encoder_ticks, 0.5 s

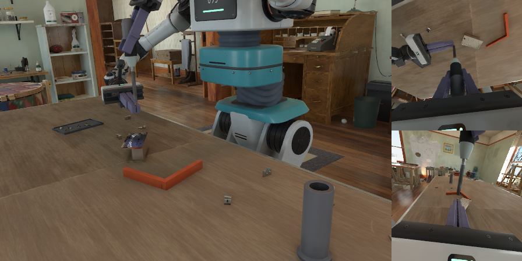R joints 40 55 -72 104 -25 31 -105, 428 -31 101, 18 97 -17, 98 -18 0, 2. L joints 100 14 -77 112 75 -99 87, 442 -20 275, 50 -8 -86, 16 99 -1, 34. Torso joints 317. Base. Camera 829 835 323, -55 -78 -30, -81 59 -5
2507,2674,1232,3226,1768,2399,852,2,3191,2202,1168,3319,2897,921,3032,34,317,0,0,2048

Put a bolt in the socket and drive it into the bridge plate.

2507,2674,1232,3226,1768,2399,851,0,3181,2200,1158,3325,2885,927,3040,1,318,0,0,2048
